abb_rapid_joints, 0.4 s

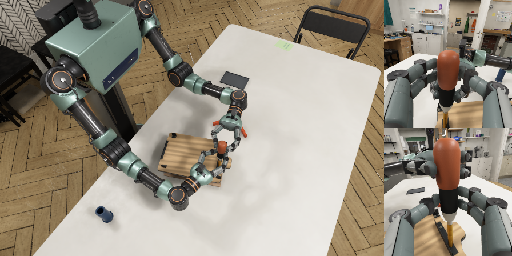R joints 37 9 55 96 -84 3, 647 -92 204, 19 98 -1, 98 -19 -2, 22, tips 0 -19 144, 12 21 146, -12 20 146. L joints 40 -10 59 80 -76 11, 650 -81 253, 16 -99 -1, -99 -16 3, 27, tips 0 22 145, 12 -22 146, -12 -22 146. Torso joints 671. Base. Camera 829 -524 1088, -32 46 -83, 86 51 -5
T_ROB_R: MoveAbsJ [36.8,9.1,55.5,96.4,-83.9,3.5], vmax, fine, tool0;
T_ROB_R: g_MoveTo 22.3;
T_ROB_R: Set_thumb [0.0,-18.8,144.3];
T_ROB_R: Set_index [11.5,20.7,146.3];
T_ROB_R: Set_middle [-11.5,20.5,146.5];
T_ROB_L: MoveAbsJ [39.6,-9.9,59.2,79.8,-75.9,10.8], vmax, fine, tool0;
T_ROB_L: g_MoveTo 27.3;
T_ROB_L: Set_thumb [0.0,22.5,145.2];
T_ROB_L: Set_index [11.5,-22.0,146.0];
T_ROB_L: Set_middle [-11.5,-21.9,145.6];
Set_torso [671.2];
Set_base [0.0,0.0,0.0];

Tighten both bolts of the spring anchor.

T_ROB_R: MoveAbsJ [40.8,8.9,48.9,96.1,-87.9,1.0], vmax, fine, tool0;
T_ROB_R: g_MoveTo 10.8;
T_ROB_R: Set_thumb [0.0,-20.1,144.5];
T_ROB_R: Set_index [11.5,21.8,146.4];
T_ROB_R: Set_middle [-11.5,21.5,146.5];
T_ROB_L: MoveAbsJ [36.5,-10.7,64.3,77.5,-73.2,13.3], vmax, fine, tool0;
T_ROB_L: g_MoveTo 12.5;
T_ROB_L: Set_thumb [0.0,-10.7,128.1];
T_ROB_L: Set_index [11.5,4.8,134.4];
T_ROB_L: Set_middle [-11.5,2.4,136.3];
Set_base [0.0,-0.1,0.0];
